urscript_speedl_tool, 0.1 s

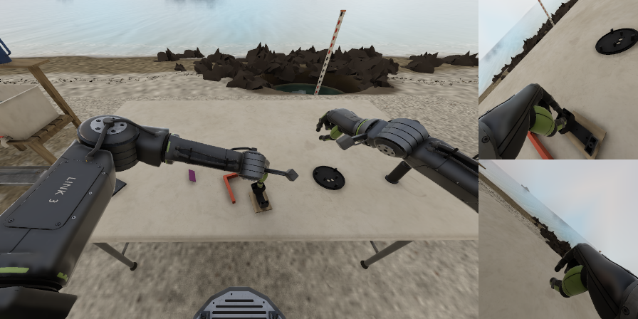R 270 336 458, -13 87 48, -22 -50 84, 5, tips 15 33 124, 16 62 125, 6 44 74, -10 41 66, -21 39 59. L 79 501 381, 3 100 1, -28 1 -96, 1, tips 15 -34 124, 16 -57 126, 6 -44 69, -10 -41 61, -21 -40 56. Base. Head 0 45. Camera 578, 0 71 71, 100 0 0

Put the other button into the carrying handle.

speedl(in_tool([0.000, 0.000, 0.000, 0.00, 0.00, 0.00]), a=5) # right
rq_move(241) # right
set_thumb([0.000, 0.000, 0.000]) # right
set_index([0.000, 0.000, 0.000]) # right
set_middle([0.000, 0.000, 0.000]) # right
set_ring([0.000, 0.000, 0.000]) # right
set_little([0.000, 0.000, 0.000]) # right
speedl(in_tool([-0.004, 0.010, 0.014, 0.06, 0.11, 0.00]), a=5) # left
rq_move(255) # left
set_thumb([0.000, 0.000, 0.000]) # left
set_index([0.000, 0.000, 0.000]) # left
set_middle([0.000, 0.000, 0.000]) # left
set_ring([0.000, 0.000, 0.000]) # left
set_little([0.000, 0.000, 0.000]) # left
set_base([0.000, 0.000, 0.00])
set_head([0.00, 0.00])
